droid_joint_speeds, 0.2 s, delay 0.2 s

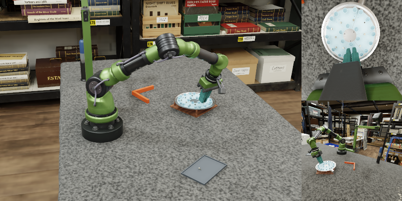R joints 30 54 52 84 -41 74 -113, 464 93 828, -13 35 -93, 93 37 0, 6. Camera -90 -1337 1534, 19 88 -43, 98 -21 1

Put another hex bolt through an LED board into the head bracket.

[0.01, 0.03, 0.01, -0.02, 0.01, 0.02, -0.06, 0.94]
